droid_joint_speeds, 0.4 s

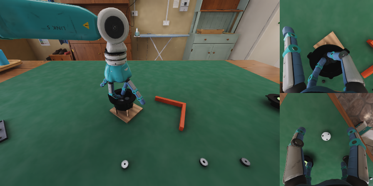R joints 67 111 -105 98 -72 51 80, 269 -645 111, 0 0 -100, -2 100 0, 126, tips 0 -73 123, 72 0 123, 0 72 123, -72 0 123. L joints 71 23 -73 83 -111 86 39, 467 49 78, 7 2 -100, 83 -56 4, 9, tips 0 12 122, 93 0 111, 0 -10 121, -95 0 110. Torso joints 447. Base. Head -3 35. Camera 164 -5 297, 82 -5 -57, -6 -100 0

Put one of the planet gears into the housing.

[0.00, 0.00, 0.00, 0.00, 0.00, 0.00, 0.00, 0.00, 0.000, 0.000, 0.000, 0.000, 0.000, 0.000, 0.000, 0.000, 0.000, 0.000, 0.000, 0.000, 0.03, 0.02, 0.03, 0.03, 0.04, 0.04, 0.01, 0.76, 0.000, 0.007, 0.003, 0.001, 0.000, -0.003, 0.000, -0.007, 0.003, 0.000, 0.000, 0.000, 0.000, 0.000, 0.000, 0.000, 0.00, 0.00]
